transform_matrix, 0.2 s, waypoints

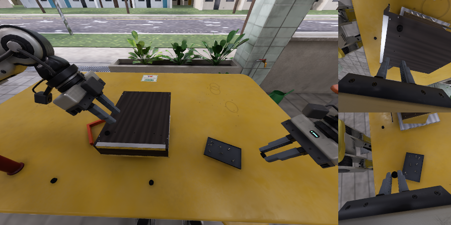R 266 -284 165, 0 58 -82, 100 0 0, 17. L 357 171 230, 0 -45 -89, 100 0 0, 30. Base. Head 0 45. Camera 121 0 479, 71 0 -71, 0 -100 0
right matrix: 0.000 1.000 0.002 0.266 0.816 -0.001 0.577 -0.284 0.577 0.002 -0.816 0.165; gripper: 0.017
left matrix: 0.002 1.000 0.003 0.357 0.892 0.000 -0.453 0.171 -0.453 0.003 -0.892 0.230; gripper: 0.030
base: 0.000 0.000 0.000
head: 0.000 0.787

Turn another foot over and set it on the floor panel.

right matrix: 0.000 1.000 0.002 0.281 0.716 -0.001 0.698 -0.245 0.698 0.002 -0.716 0.196; gripper: 0.013
left matrix: 0.002 1.000 0.003 0.358 0.810 0.000 -0.587 0.154 -0.587 0.003 -0.810 0.250
head: 0.003 0.787
